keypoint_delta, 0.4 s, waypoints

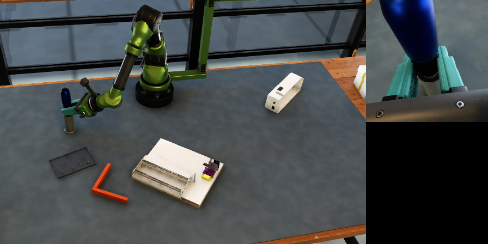R -361 1129 1264, -84 48 24, 28 0 96, 30. Camera 1243, 5 68 73, 100 -7 0

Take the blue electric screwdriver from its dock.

R500486500504499510498499491
